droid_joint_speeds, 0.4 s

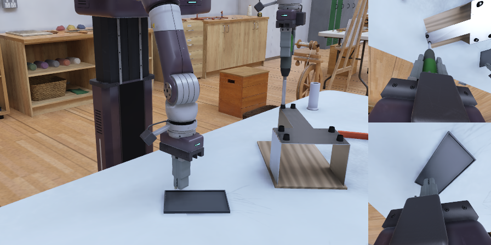R joints 17 91 17 44 0 28 -108, 499 -321 804, 0 0 -100, 100 3 0, 2. L joints -5 47 5 106 -3 20 24, 469 154 1056, 4 1 -100, 28 -96 0, 32. Torso joints 914. Base. Camera 1084 -903 1231, -67 67 -32, 71 71 1

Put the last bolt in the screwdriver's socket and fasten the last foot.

[0.00, 0.00, 0.00, 0.00, 0.00, 0.00, 0.00, 0.95, 0.00, -0.01, -0.02, -0.01, 0.03, 0.06, -0.02, 0.76, 0.000, 0.000, 0.000, 0.000]
